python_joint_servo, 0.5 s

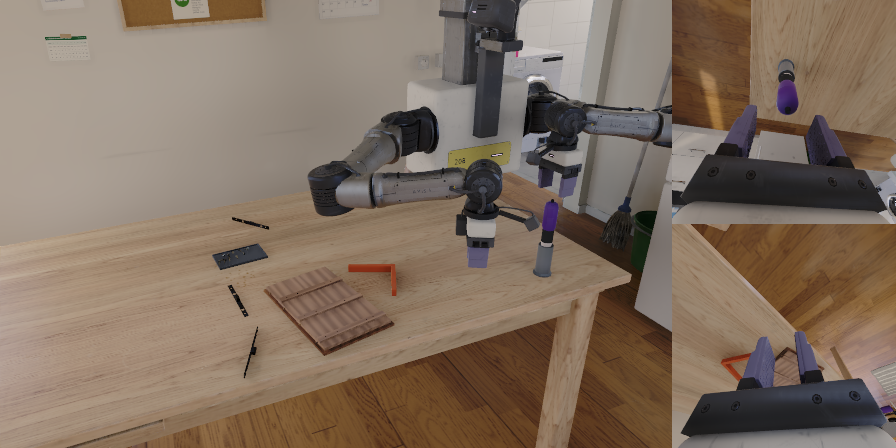R joints 83 53 -76 108 88 -99 -5, 499 -273 208, 0 0 -100, 87 -50 0, 28. L joints 92 26 -78 129 100 -99 16, 341 55 256, 1 0 -100, -100 -3 -1, 62. Torso joints 417. Base. Camera 1319 -857 763, -86 28 -43, 34 94 -4
right.servo_j([1.442, 0.929, -1.325, 1.892, 1.543, -1.731, -0.095])
right.gripper.move(0.028)
left.servo_j([1.606, 0.462, -1.360, 2.260, 1.739, -1.729, 0.272])
left.gripper.move(0.062)
torso.move(0.417)
base.move(0.000, 0.000, 0.000)

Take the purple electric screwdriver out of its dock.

left.servo_j([1.595, 0.460, -1.369, 2.267, 1.724, -1.723, 0.275])
